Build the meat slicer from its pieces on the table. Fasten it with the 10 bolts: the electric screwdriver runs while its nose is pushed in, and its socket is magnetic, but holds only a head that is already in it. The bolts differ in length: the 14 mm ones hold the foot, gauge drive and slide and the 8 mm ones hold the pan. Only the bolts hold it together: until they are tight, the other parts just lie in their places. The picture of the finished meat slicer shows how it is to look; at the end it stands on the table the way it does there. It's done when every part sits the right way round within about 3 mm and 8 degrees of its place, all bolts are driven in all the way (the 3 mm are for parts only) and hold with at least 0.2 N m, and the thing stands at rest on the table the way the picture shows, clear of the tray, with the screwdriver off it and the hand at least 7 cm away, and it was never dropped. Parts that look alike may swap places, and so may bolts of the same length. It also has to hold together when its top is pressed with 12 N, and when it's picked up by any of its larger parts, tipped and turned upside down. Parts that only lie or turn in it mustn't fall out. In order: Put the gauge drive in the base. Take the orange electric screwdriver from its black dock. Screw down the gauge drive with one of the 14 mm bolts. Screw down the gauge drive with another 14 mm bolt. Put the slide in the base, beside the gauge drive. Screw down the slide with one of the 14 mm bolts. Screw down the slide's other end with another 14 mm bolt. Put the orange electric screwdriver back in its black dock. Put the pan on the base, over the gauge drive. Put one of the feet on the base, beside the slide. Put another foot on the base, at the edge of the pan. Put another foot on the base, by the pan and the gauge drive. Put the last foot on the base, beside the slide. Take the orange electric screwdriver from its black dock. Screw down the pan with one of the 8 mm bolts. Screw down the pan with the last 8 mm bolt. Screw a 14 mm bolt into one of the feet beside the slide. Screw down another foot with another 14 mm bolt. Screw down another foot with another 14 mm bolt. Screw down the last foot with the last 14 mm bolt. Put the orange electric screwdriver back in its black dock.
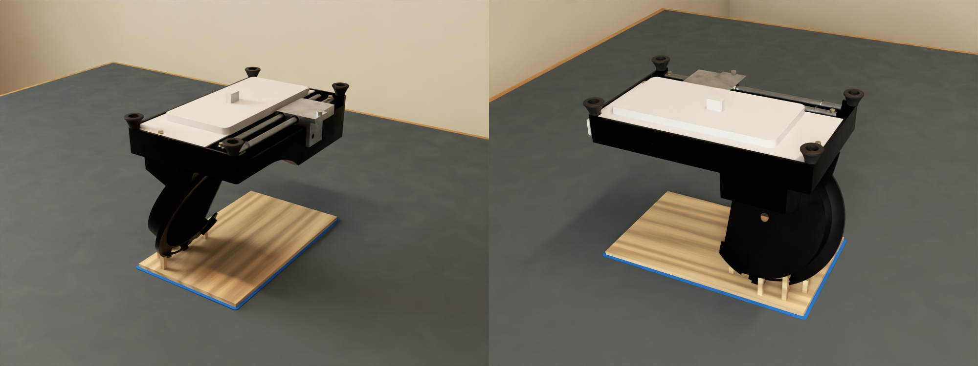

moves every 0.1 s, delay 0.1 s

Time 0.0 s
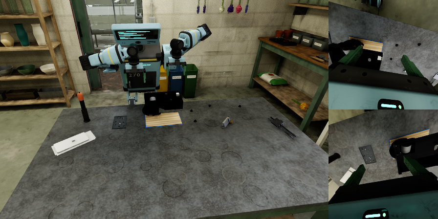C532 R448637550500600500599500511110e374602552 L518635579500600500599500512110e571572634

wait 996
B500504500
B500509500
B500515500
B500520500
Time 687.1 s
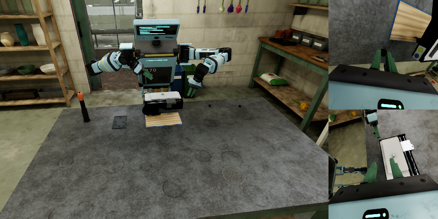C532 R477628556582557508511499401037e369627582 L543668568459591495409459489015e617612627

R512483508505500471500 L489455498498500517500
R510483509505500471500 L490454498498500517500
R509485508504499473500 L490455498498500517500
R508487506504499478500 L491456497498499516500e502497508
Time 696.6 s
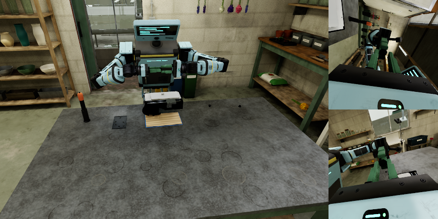C532 R490617561599500512512502401022e372649585 L491617561401499487501400499027e609628612

L510500502
L510500501
L508500501
hold
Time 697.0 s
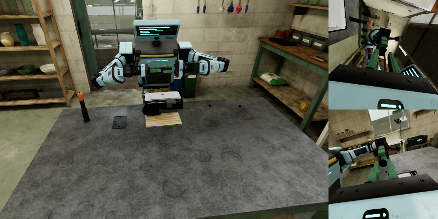C532 R490617561599500512512502401022e372649585 L495617562401499487501400499027e611628615

hold
hold
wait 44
R500501500500500501500 L501501499
R499503499499500504500 L504502497500500498500
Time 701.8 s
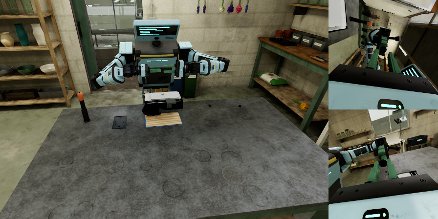C532 R490617561599500512512502401022e372649585 L496617562401499487501400499027e611628616

R496505498499500508500 L508504495501499496500
R493510498498500514500 L514507491501498493500
R489516497496500520500 L520510487501498490500
R486520495496500526500 L526513483502497487500
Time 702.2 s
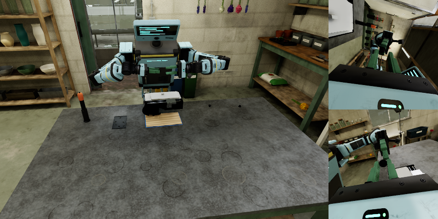C532 R488621561598516512512501401022e370643584 L501620559401507485493400498027e612626617

R483522494496500529500 L529516480502496485500e504478507
R482523494495500530500 L531517478502497484500
R482522495495500530500e507465493 L532516478502497484500
R482520495495500531500 L532516478502496484500
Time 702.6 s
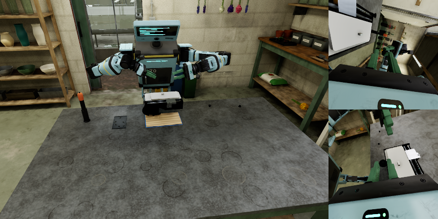C532 R481631558582556509511500401022e369629582 L514627550406529481471404494027e614618620

R481520495496500530500 L531517480503496485500
R480520494496500530500 L528515482503497486500
R479518495495499530500 L523511484502498488500
R478518495495499530500 L516508488501498491500
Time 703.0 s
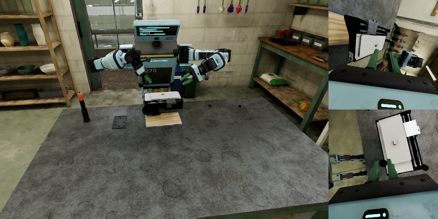C532 R472639556549587505512499401022e375616578 L526633541416549478452413489027e613612619

R479518495496500529500e522478493 L509506492500499495500
R483518495497500524500 L504502496500499498500
R487517496497499519500
R491516498498499513500
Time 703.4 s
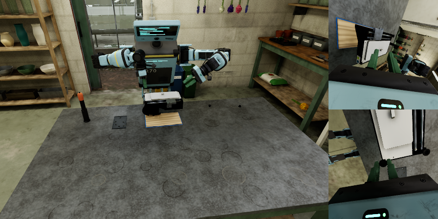C532 R463648554511599500513499401022e384607575 L530635538420555477446416488027e612611618

R496514499499500507500
R498511499500500503500
R499507500
hold
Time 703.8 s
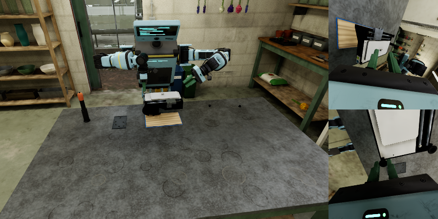C532 R461653553500600499514499401022e387608574 L530635538420555477446416488027e612610618

hold
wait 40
R500501500
R500503500
R500505500
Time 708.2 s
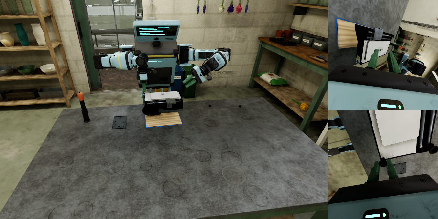C532 R461654553501600499514499401022e387608574 L530635538420555477446416488027e612610618

R500507500
R500508500
R500506500
R500504500
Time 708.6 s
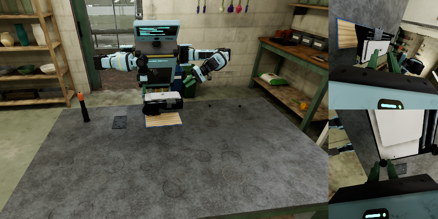C532 R461657553501600499514499401022e387610574 L530635538420555477446416488027e612611618

R500503500
hold
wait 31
R500502500500500500507
hold
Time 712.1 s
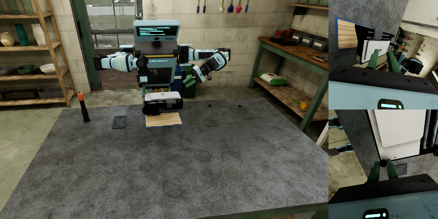C532 R461657553501600499514499401022e387610573 L530635538420555477446416488027e612610618

R500501500500500500515
R500501500500500500509
hold
R500499500
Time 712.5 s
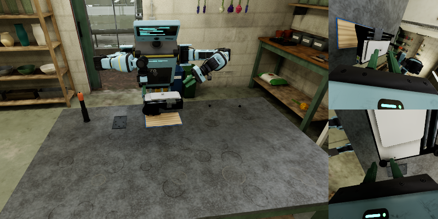C532 R461658553501600499514499401036e387610573 L530635538420555477446416488027e612611618

R500497500
R500493500
R500489500
R500484500
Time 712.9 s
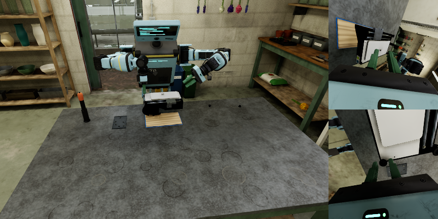C532 R461656553501600499514499401031e387610574 L530635538420555477446416488027e612610618

R500480500
R500476500
R500473500e503484503
R500479500
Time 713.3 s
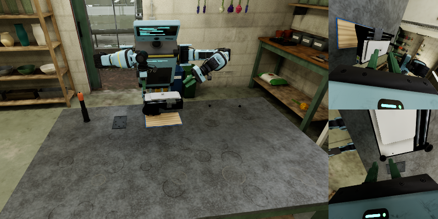C532 R461647553501600499514499401031e388606574 L530635538420555477446416488027e612610618

R500486500
L500500500
R500498500
R500500500
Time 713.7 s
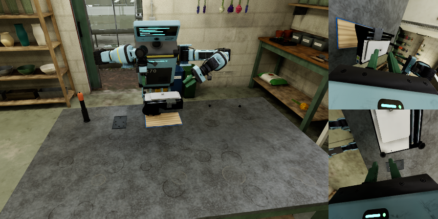C532 R461641553501600499514499401031e388602575 L530635538420555477446416488027e612611618

hold
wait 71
L500500500500500500505
L502503502500501498500
L506507505499502496508e501496503
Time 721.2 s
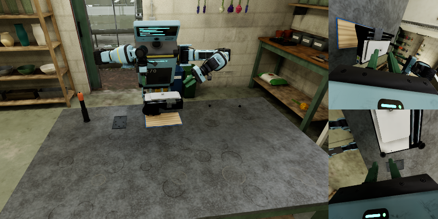C532 R461641553501600499514499401031e388602575 L530635538420555477446416488029e612611618

L513515510499505492500
L520522516499507487500
L525529521499509484500
L529534525499511481500
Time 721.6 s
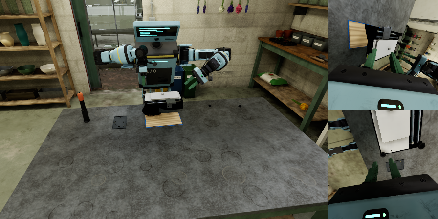C532 R461641553501600499514499401031e388602575 L536641543426564481436424493037e613610621

L531537525499513480500
L532537525500514480500
L533537525501514480500e504499508
L534536526502515480500
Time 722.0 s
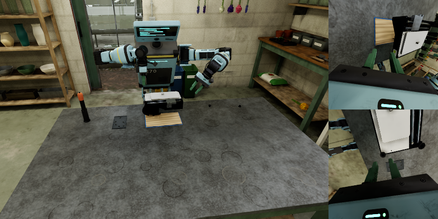C532 R461641553501600499514499401031e388602575 L549657554445583493417445508037e616611626

L534534527502515481500
L533534527503515482500
L532533525504515482500
L532534526506516482500
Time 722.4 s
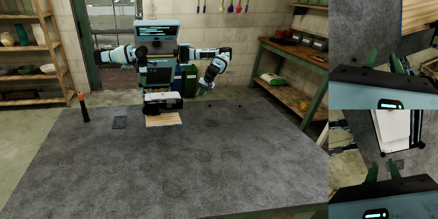C532 R461641553501600499514499401031e388601575 L564673565470595505409470528037e618612629

L532534526506516483500e501503501
L532533525507516484500
L531531524507515485500
L527527522507513486500
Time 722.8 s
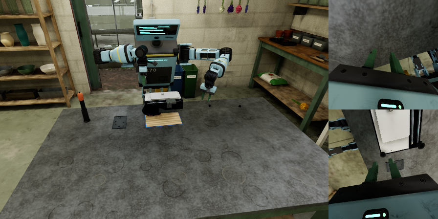C532 R461640553501600499514499401031e388600575 L579688576499599517413491548037e619614630

L521520516505510489500
L513514510504507493500
L508508505502504496500
hold
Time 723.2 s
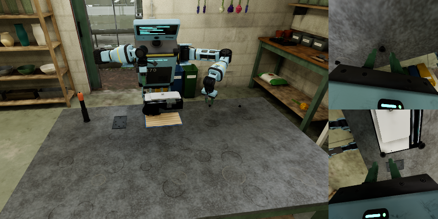C532 R461641553501600499514499401031e388601575 L588697584518595524421500561037e619617630

hold
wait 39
L500501501
L500504502
L501508502
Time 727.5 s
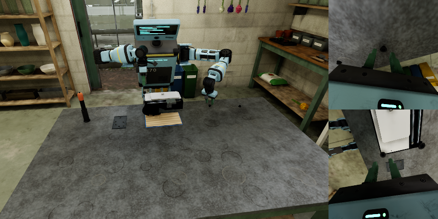C532 R461641553501600499514499401031e388601575 L589698584520595524422501562037e619617630

L502511503501500500500
L502513503
L502511503
L501508503
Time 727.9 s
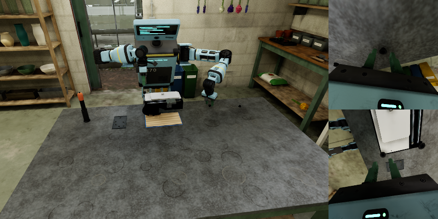C532 R461641553501600499514499401031e388601575 L590702585520595525422500562037e619619630

L501506502
hold
L500501500
hold
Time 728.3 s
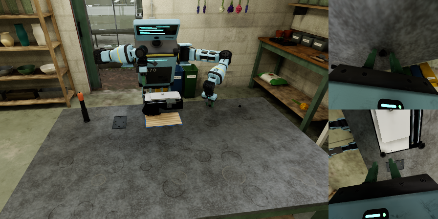C532 R461641553501600499514499401031e388601575 L590705586520595525422500562037e619620630

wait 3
L500500500500499500494
hold
L500500500500500500494
hold
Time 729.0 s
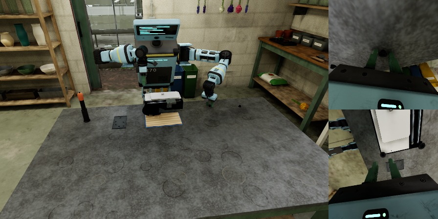C532 R461641553501600499514499401031e388601575 L590705586519595525421500562026e619620630

L500500500500500500494
hold
L500500500500500500494
hold
L500500500500500500494
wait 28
L500498500
L499494500
